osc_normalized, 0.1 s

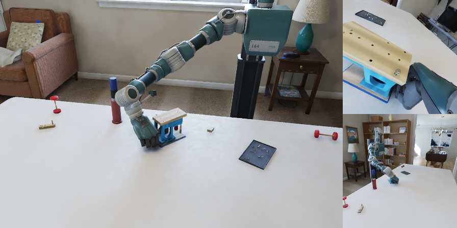R 589 -430 -3, -17 10 -98, 72 70 -5, 0, tips 17 39 106, 19 52 108, 6 44 69, -10 41 62, -21 40 56. Base. Camera 1442 -235 662, -85 -12 -51, -15 99 1

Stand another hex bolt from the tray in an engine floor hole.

[-0.004, 0.005, 0.013, 0.000, 0.000, 0.000, 1.00, 0.000, 0.000, 0.000, 0.000, 0.000, 0.000, 0.000, 0.000, 0.000, 0.000, -0.001, 0.007, 0.000, 0.000, 0.000, 0.000, 0.000, 0.000]
